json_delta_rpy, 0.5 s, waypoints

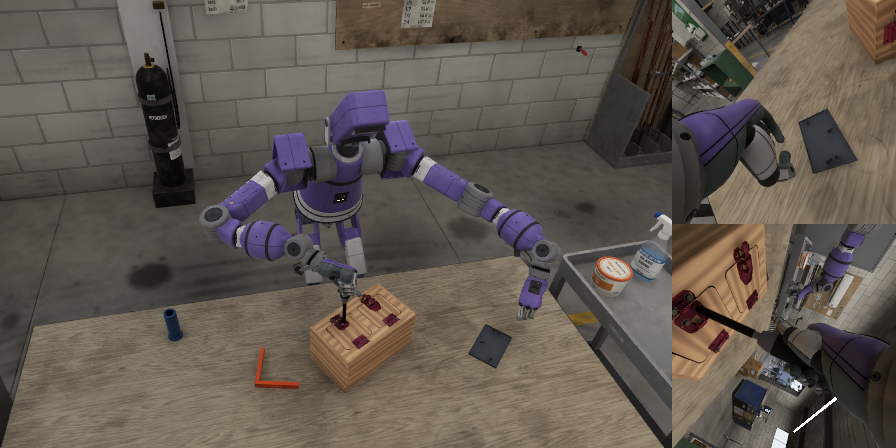R 590 -132 296, 95 4 -32, -6 100 -7, 0, tips 65 96 78, 21 30 72, 6 27 61, -12 24 57. L 635 428 132, 0 1 -100, -76 65 1, 7, tips 17 -31 107, 18 -62 108, 6 -43 74, -10 -40 66. Base. Camera 1486 -469 1386, -73 23 -64, 27 96 3

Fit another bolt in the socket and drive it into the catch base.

{"right": {"position": {"x": 1.2, "y": -0.9, "z": -3.7}, "rotation": {"roll": -0.1, "pitch": -0.6, "yaw": -0.1}, "thumb": {"thumb_x": -0.1, "thumb_y": -1.1, "thumb_z": 2.3}, "index": {"index_x": 0.9, "index_y": 0.0, "index_z": -5.2}, "middle": {"middle_x": -0.4, "middle_y": 3.2, "middle_z": -2.3}, "ring": {"ring_x": 0.2, "ring_y": 2.8, "ring_z": -5.7}}, "left": {"position": {"x": 0.5, "y": -0.2, "z": -0.3}, "grip": 0.08, "thumb": {"thumb_x": -0.1, "thumb_y": 0.0, "thumb_z": 0.2}, "index": {"index_x": -0.2, "index_y": 0.1, "index_z": -0.1}, "middle": {"middle_x": -0.1, "middle_y": -0.2, "middle_z": -0.2}, "ring": {"ring_x": 0.0, "ring_y": 0.0, "ring_z": 0.1}}, "base": {"forward": -0.1, "left": 0.2, "turn_left": 0.0}}
